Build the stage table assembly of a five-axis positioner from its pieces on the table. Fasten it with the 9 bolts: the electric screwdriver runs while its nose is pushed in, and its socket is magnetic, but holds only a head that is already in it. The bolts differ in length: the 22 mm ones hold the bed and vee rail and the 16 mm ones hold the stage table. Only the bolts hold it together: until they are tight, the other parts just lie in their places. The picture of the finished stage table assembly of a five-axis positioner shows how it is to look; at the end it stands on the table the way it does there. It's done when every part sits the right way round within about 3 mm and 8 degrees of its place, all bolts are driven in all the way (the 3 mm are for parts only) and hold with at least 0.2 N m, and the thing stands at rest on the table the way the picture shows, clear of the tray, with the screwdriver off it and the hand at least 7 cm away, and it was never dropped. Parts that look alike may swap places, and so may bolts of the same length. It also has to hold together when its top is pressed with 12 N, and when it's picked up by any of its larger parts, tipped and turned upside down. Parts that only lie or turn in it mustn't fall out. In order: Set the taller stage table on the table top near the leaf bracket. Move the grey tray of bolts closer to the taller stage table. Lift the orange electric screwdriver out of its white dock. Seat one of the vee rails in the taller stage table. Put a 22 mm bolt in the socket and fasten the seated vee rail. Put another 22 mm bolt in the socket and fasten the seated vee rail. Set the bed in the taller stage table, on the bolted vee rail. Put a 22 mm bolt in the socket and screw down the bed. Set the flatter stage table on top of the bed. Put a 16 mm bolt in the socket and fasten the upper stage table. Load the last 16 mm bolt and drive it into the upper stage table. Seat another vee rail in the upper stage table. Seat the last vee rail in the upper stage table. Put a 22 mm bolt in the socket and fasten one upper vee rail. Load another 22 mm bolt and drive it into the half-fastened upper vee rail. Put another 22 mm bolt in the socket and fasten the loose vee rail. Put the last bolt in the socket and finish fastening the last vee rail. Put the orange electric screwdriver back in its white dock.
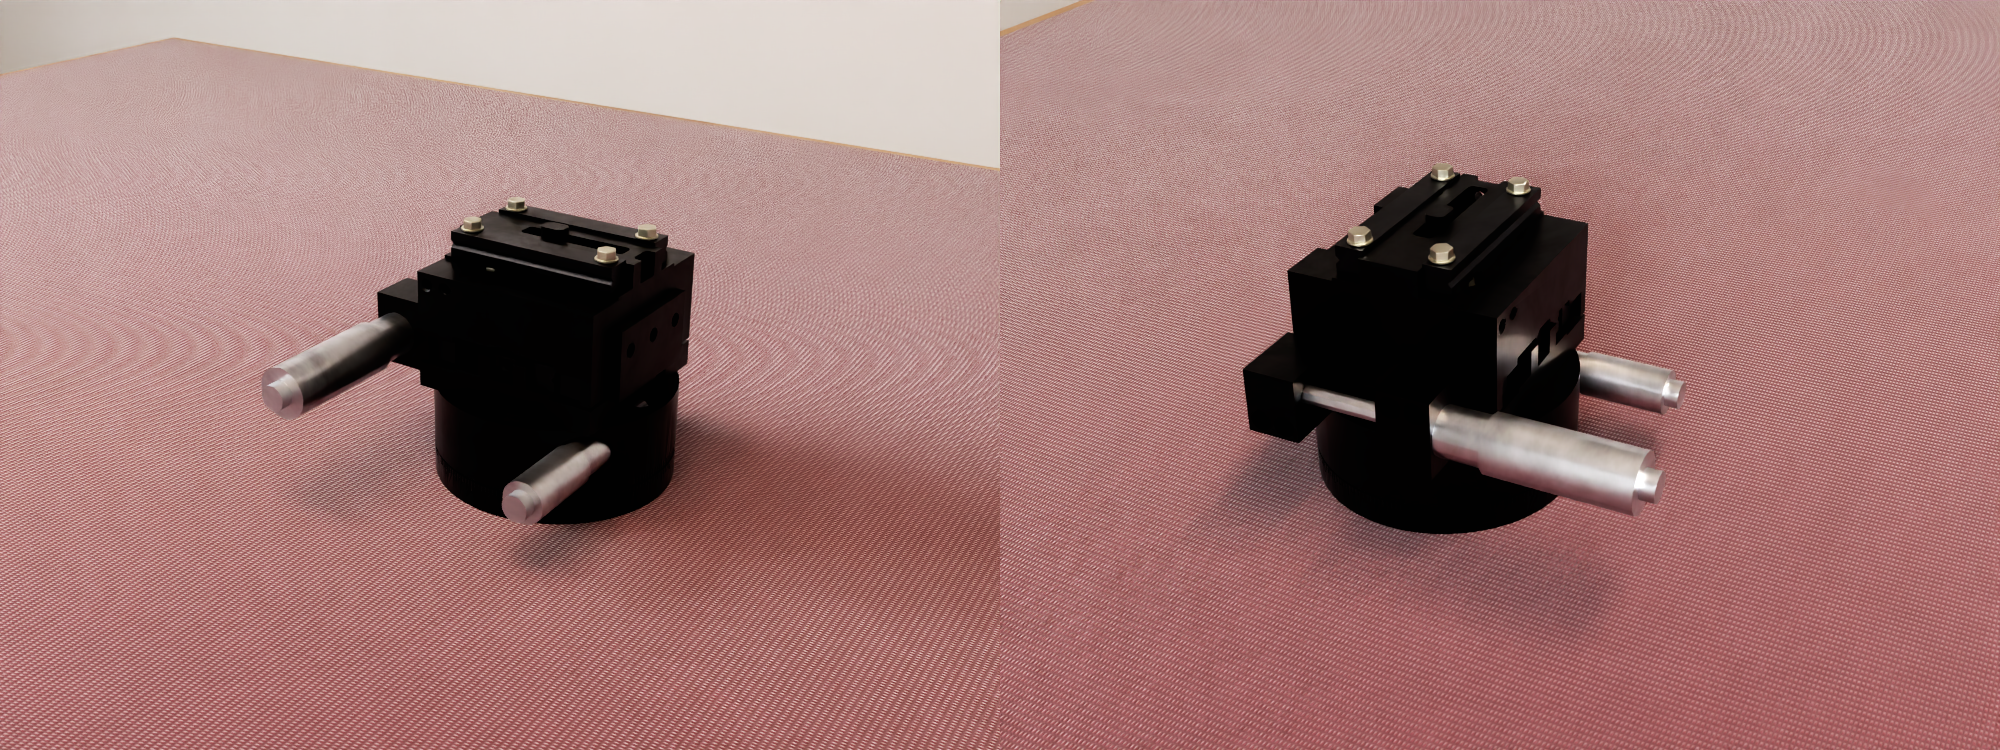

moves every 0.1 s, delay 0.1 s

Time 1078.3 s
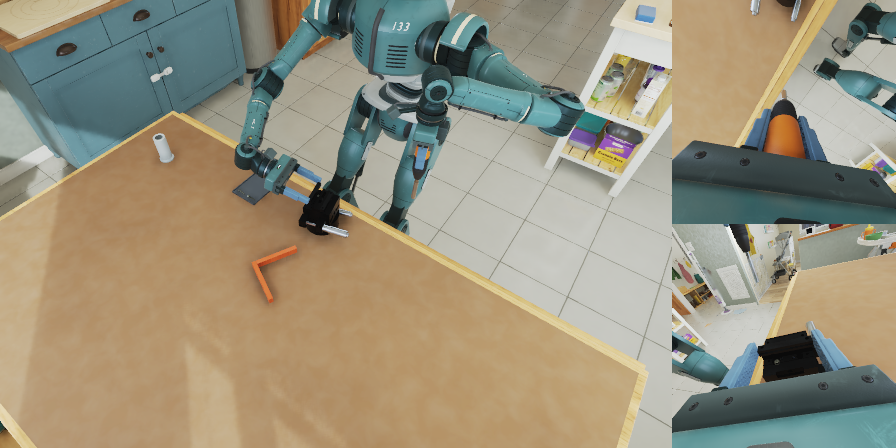C551 R487729463590526464463499407074e446704555 L554691453501600500530499595035e627656455

R501505501
hold
R500502501
hold
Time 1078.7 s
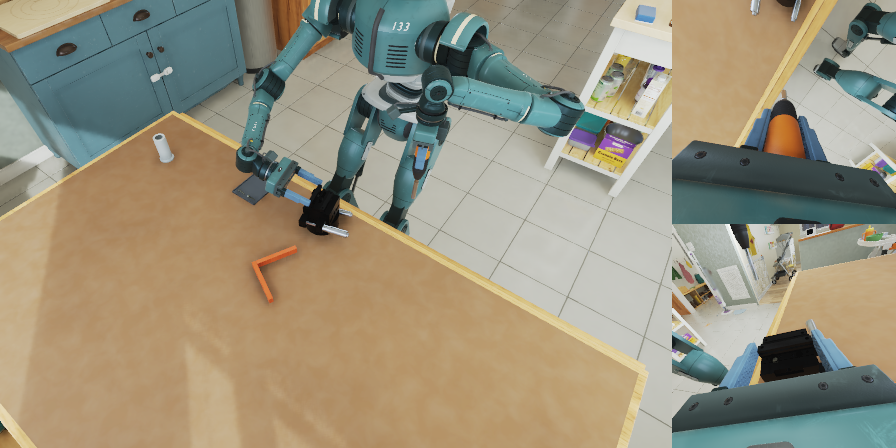C551 R487731463590526464463499407074e447704555 L554691453501600500530499595035e627656455

hold
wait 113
R500501500
R500505500500500499500
R500508501
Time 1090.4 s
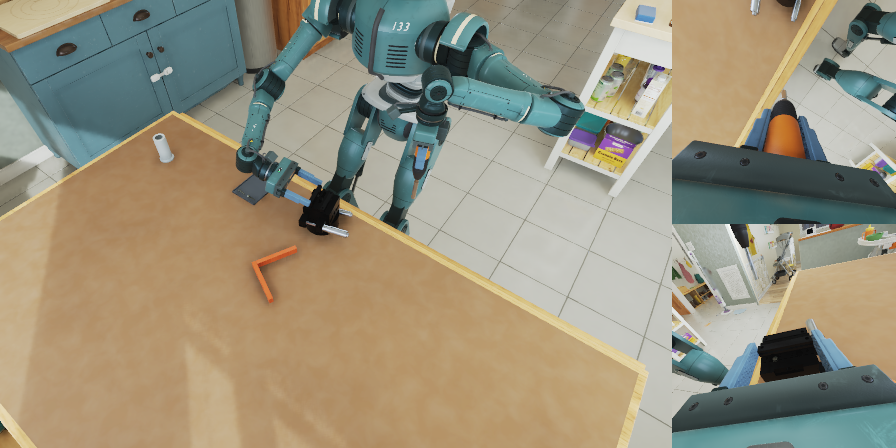C551 R487731463590526464463499407074e447704555 L554691453501600500530499595035e627656455

R501507501
R501505500
R500504500
R500503500
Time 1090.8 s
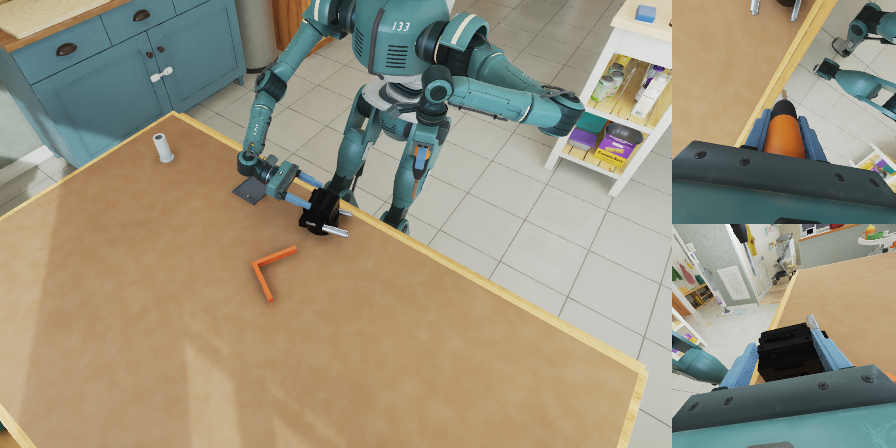C551 R487734463590525464463500407074e448705555 L554691453501600500530499595035e627656455

R500502500
R500502500
hold
hold
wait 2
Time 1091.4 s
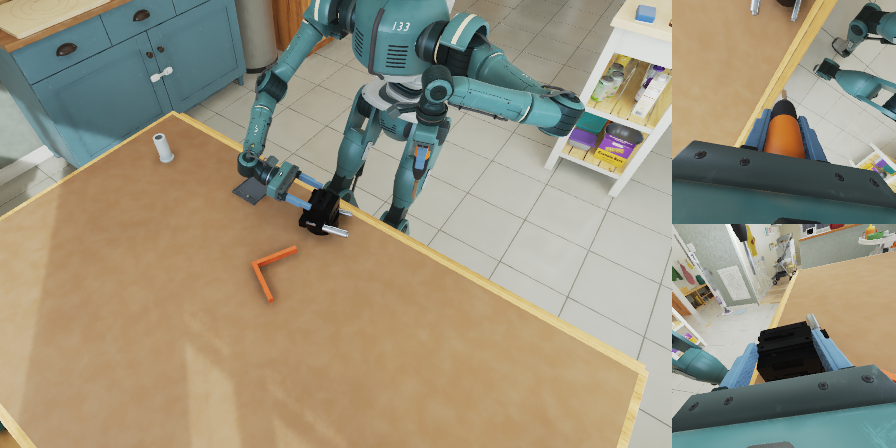C551 R488735463590525464463500407074e449705555 L554690453501600500530499595035e627656455

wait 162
R499501500500500500514
hold
hold
hold
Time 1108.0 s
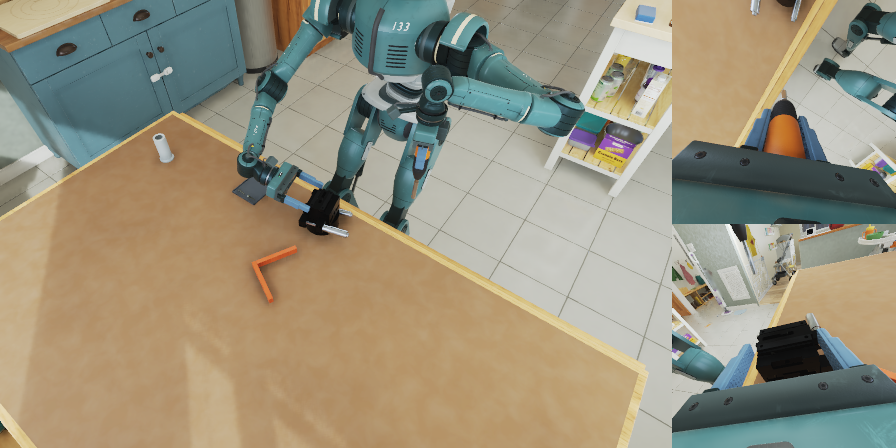C551 R487735463590525464463500407088e449706555 L554691453501600500530499595035e627656455

R499495501
R495488502
R492479503
R492469504502501500503
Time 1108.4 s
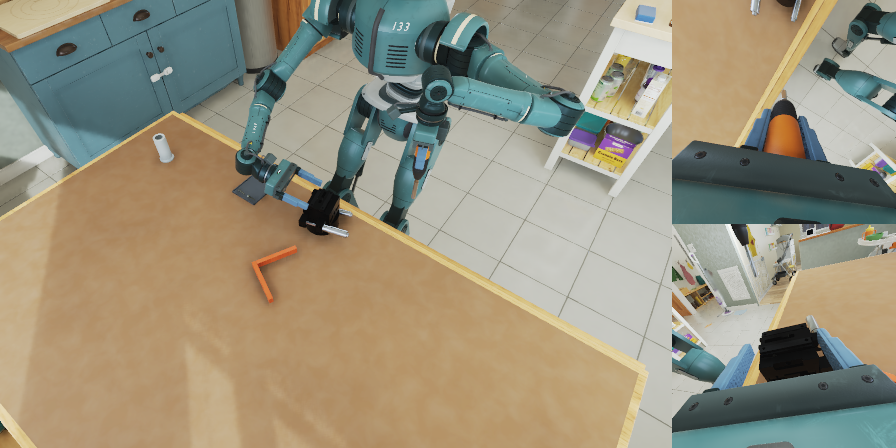C551 R486732464590525464463500407088e448705555 L554691453501600500530499595035e627656455

R489469505510504500492
R484479507523509500500
R481490508531513500485
R480497509534515499500
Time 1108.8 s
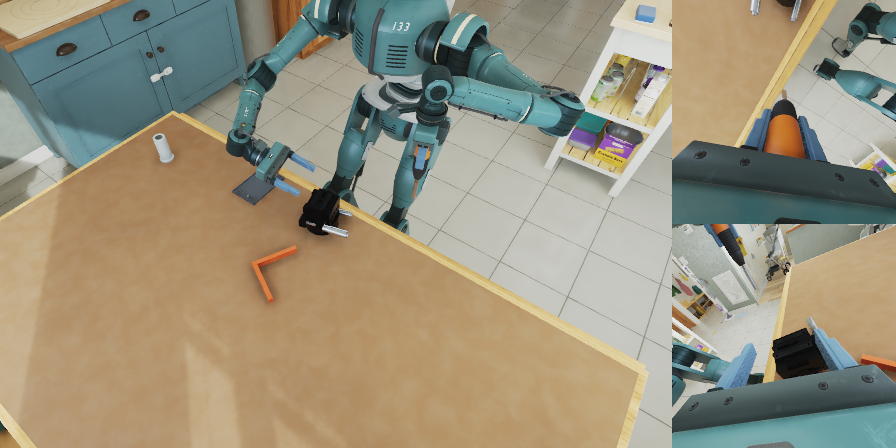C551 R480721466586534462454520413077e440699560 L554691453501600500530499595035e627656455

R480499509535516499494
R480499509535517500500
R480499510534518500494e486474504
R480500510532520500500
